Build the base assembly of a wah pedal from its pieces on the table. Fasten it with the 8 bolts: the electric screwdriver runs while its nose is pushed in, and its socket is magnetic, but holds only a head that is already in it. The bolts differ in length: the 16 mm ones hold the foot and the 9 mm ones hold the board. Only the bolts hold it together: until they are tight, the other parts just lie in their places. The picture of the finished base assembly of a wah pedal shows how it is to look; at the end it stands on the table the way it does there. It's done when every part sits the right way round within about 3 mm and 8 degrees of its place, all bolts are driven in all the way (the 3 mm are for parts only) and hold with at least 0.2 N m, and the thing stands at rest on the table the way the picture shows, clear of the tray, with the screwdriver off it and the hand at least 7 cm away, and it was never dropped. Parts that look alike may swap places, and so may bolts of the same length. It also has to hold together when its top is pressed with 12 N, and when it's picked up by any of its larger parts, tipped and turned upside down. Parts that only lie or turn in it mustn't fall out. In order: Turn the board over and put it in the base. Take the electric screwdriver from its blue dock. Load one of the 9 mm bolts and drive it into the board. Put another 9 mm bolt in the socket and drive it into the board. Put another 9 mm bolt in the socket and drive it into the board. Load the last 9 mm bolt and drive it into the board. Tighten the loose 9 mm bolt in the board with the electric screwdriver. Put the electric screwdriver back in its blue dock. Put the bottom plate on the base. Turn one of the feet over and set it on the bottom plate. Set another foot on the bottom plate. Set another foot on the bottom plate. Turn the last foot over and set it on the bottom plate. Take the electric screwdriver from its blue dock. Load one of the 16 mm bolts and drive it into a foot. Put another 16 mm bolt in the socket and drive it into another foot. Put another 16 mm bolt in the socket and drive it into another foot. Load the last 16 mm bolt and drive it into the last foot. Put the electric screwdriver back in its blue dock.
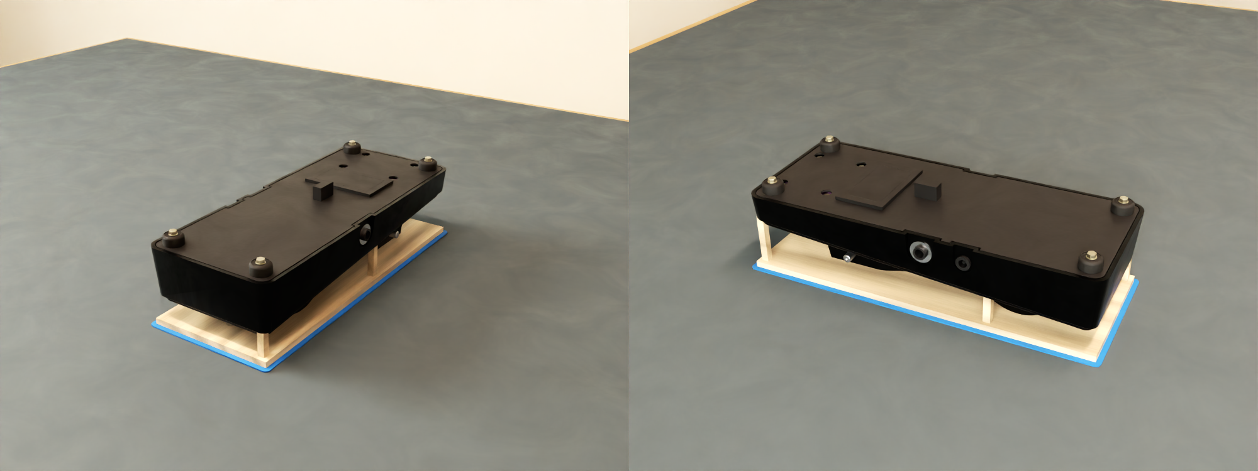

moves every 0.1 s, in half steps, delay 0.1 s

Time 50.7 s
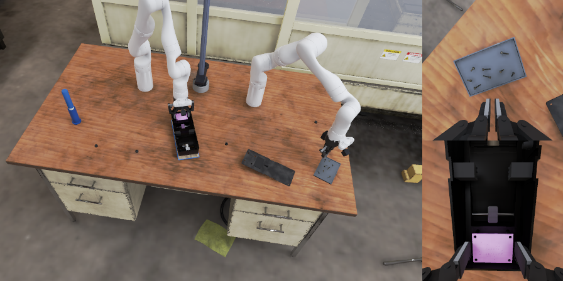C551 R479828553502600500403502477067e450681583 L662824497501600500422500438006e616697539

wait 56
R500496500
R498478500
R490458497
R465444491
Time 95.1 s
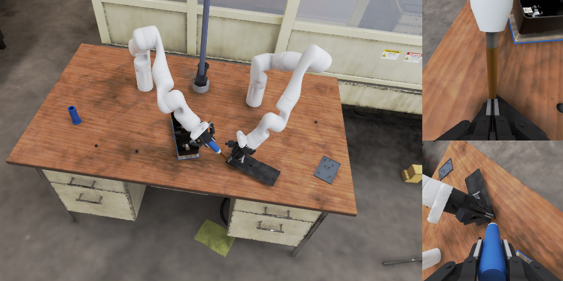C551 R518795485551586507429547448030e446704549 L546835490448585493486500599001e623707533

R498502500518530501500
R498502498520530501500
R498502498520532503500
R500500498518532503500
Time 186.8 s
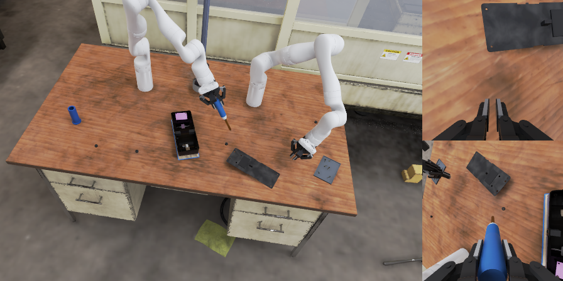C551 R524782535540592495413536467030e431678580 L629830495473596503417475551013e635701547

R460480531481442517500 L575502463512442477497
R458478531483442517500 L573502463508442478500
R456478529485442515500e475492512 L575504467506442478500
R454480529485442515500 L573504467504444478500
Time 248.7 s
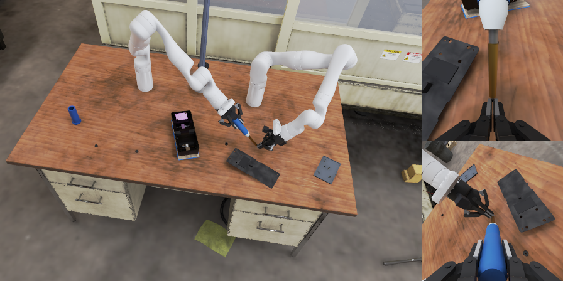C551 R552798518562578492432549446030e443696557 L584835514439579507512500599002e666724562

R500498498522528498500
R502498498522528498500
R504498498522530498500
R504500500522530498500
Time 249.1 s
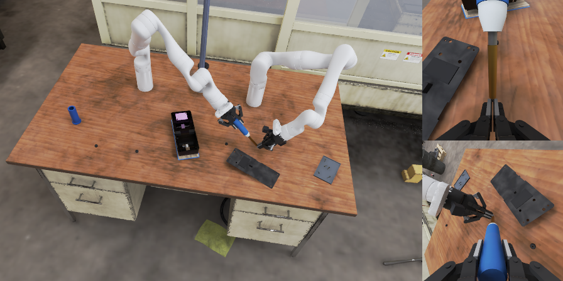C551 R552798517562578493424557469030e445695558 L585835514439579507512500599001e666724562

R504500502520530495500
R502500504520528495500
R500500502522528496500
R500500502522528496500
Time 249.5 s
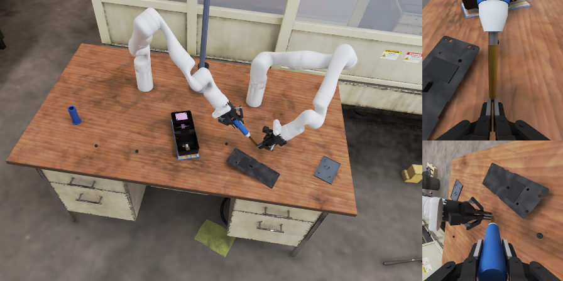C551 R552798518562578492421561492030e446694560 L585835514439579507511500599002e666724562

R500502500522528496500
R500500500522528498500
R500500498522528498500
R500500498522528498500
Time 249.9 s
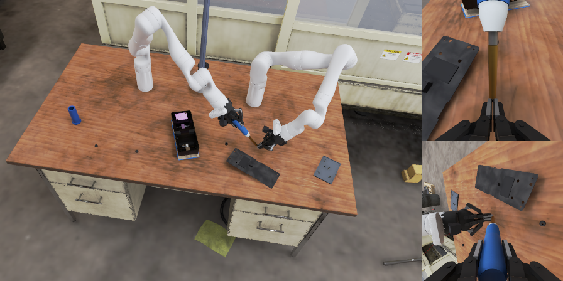C551 R552799518562578492425562522030e449693563 L585835514439579507512500599002e666724562

R502500498522528498500
R502498500522528498500
R502498502520528497500
R502500500520528495500
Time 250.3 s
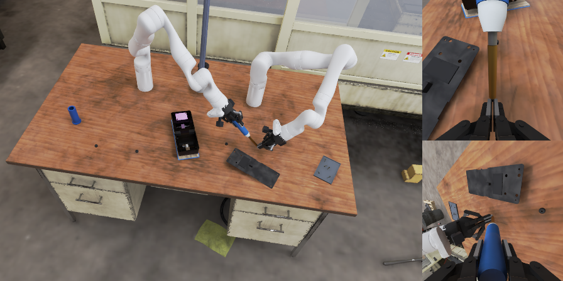C551 R552798518561579492431558544030e450692564 L585835514439579507512500599002e666724562

R502500500522528496500
R500500502522528496500
R500500502518524497500
hold
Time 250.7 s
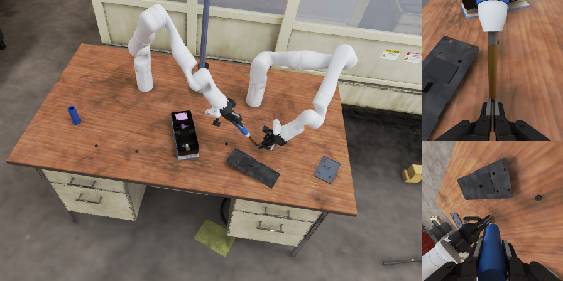C551 R552799518562578491446550568030e452692566 L585835514439579507512500599002e666724562

hold
R500500498
hold
hold
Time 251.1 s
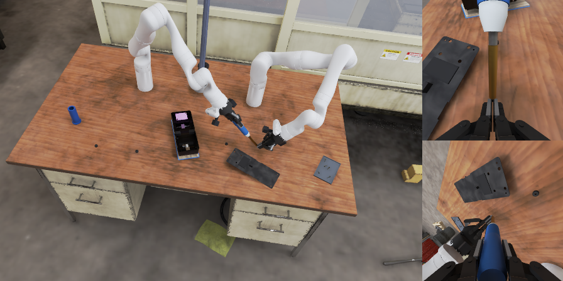C551 R552799518561579491448548571030e453692566 L585835514439579507512500599001e666724562

hold
Re510500507
hold
hold
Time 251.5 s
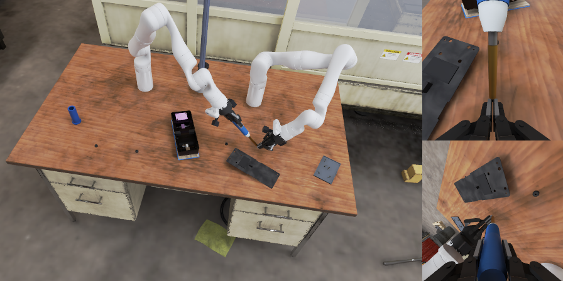C551 R552799518561578492448548570030e453691567 L585835514439579507512500599001e666724562

hold
hold
hold
hold
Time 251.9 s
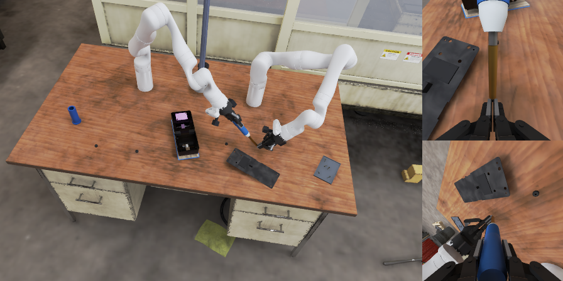C551 R552799518561579491448548570030e454691567 L585835514439579507512500599001e666724562

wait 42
L500500500500500500504
hold
hold
hold
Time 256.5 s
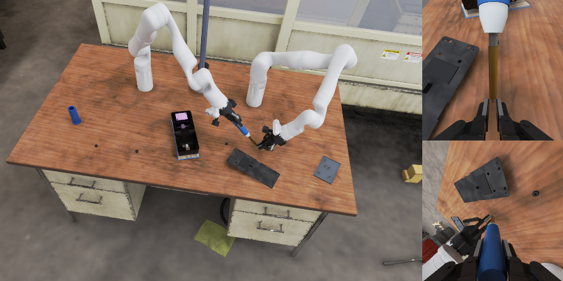C551 R552799518561579492448548570030e454691567 L584835514439579507512500599010e666724561

hold
hold
hold
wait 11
R492488501 L510492497502498498500
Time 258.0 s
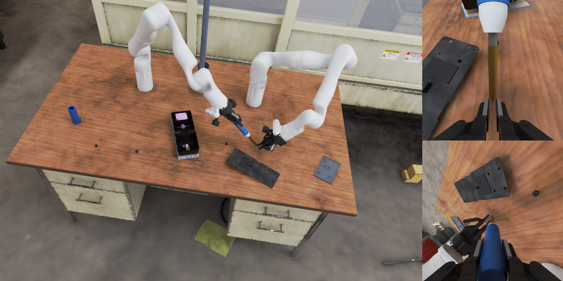C551 R552799518561579491448548570030e454691567 L585835514439579507512500599010e666724562

R480476505498498500500 L525482492504494496500
R461462513492488505500 L547478481513480491500
R446460528483474513500 L566482475523464484500
R437462540475462518500 L579488466528454478500
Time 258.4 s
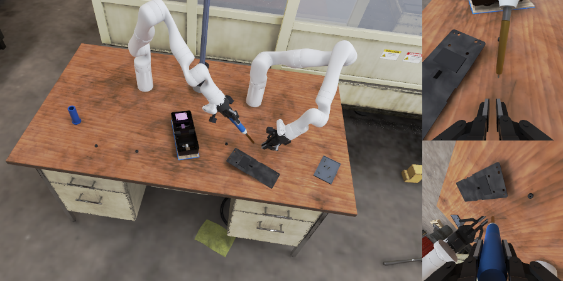C551 R545792521558581492440550562030e449686573 L594831511443582506497490599010e663717563

R437466542470454522500 L579496464530450476500
R441472544472450524500 L579500462530446476500
R443472544474448522500 L579500462528444474500
R443470544474446522500 L581500464524444474500
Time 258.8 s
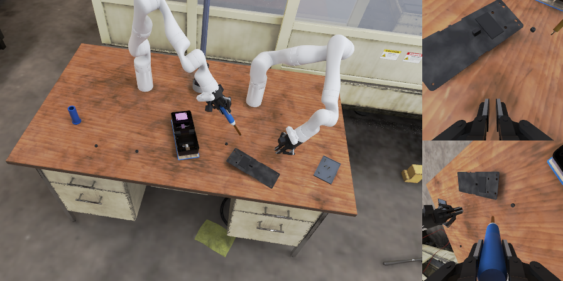C551 R532786530548588493416548527030e443679583 L610831504456590505457474586010e653709559

R443470542476446522500 L577500461522442475500
R443470542478446523500 L579500462520442475500
R439472542480446521500 L579500462518442475504
R437474540482444521500 L577500463514442475500
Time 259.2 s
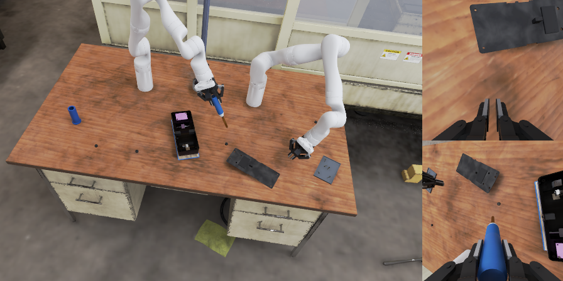C551 R521780538537593495407536490030e439676589 L625831497468595504425473561010e646705555

R437476538484444521500 L573502463512442477500
R439478538486446521500 L571502465510442477496
R435478535489446519500 L575502467510440477500
R431482535491444519500 L573500467506442478500
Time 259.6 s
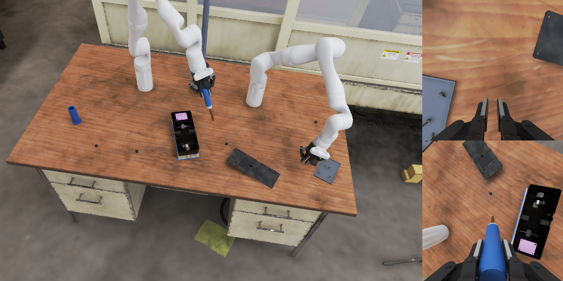C551 R509775545525597496415520451030e434672596 L640831489483599502404483521013e639704548

R425484535493444520500 L571504467504444478500
R421488536495444520500e466492522 L564512469501448480500
R408494529497446520500e457494517 L552522472501458484500
R406502525499450518500 L539528483501470488500
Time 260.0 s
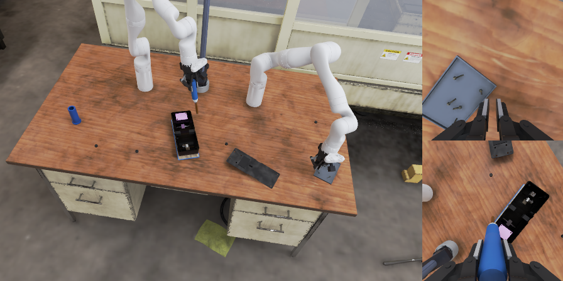C551 R490772553511599498444505417030e425670604 L656833482498600500403498478011e633707540

R410510520501456514500 L521530489498484494500
R427516517501464512500 L508524497
R443522512501474510500
R465526510500484506500
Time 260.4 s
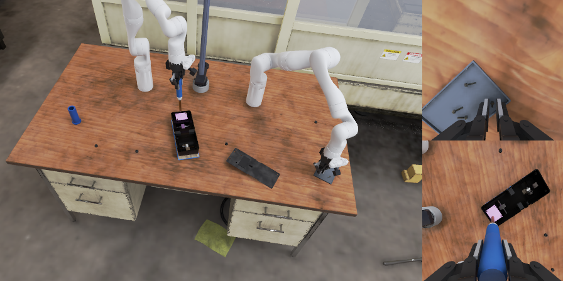C551 R474776556502600500468501405030e421669609 L659837481500600500404500471011e633709537

R484526505500492502500
R496518502 L500500500
hold
hold
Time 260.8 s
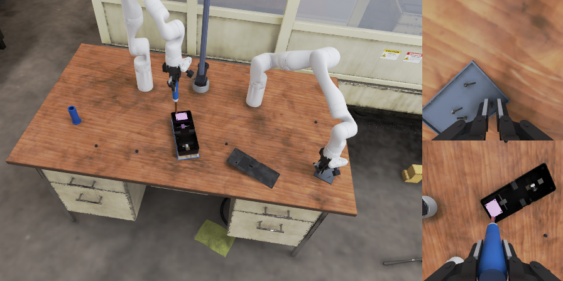C551 R472780557501600500471501404030e421669609 L659837481501600499404500471011e633709537

hold
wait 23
R500500500
R500502500
R498504500
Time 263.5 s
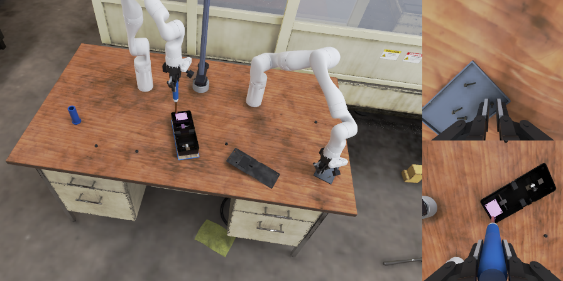C551 R472780557501600500471501404030e421669609 L659837481501600499404500471011e633709537

R498504500
R498504500
R498502500
R500502500
